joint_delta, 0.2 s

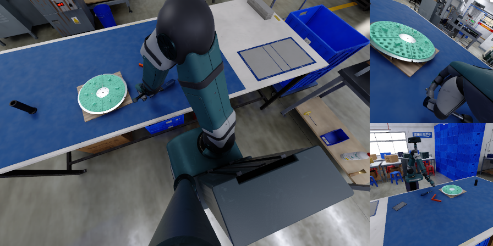R joints -30 22 131 -13 19, 464 264 56, -4 21 -98, 97 26 1, 0, tips 19 41 106, 19 53 107, 7 45 63. Torso joints 531. Base. Camera -7 155 697, 34 -12 -93, -33 -95 0

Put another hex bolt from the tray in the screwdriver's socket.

R503548511423550500t501507496i501494496m500500501 B500500500
